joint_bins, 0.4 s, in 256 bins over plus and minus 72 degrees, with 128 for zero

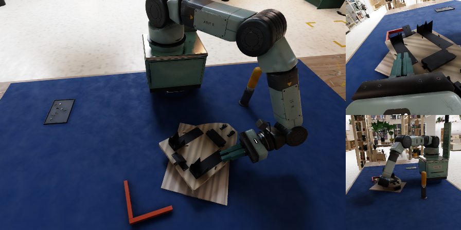R joints -36 80 1 68 -54 90 -26, 474 99 81, 7 -94 -32, -100 -8 0, 6. Camera 740 -129 633, -65 12 -75, 16 99 2

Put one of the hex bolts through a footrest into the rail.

128 128 128 129 128 128 128 57
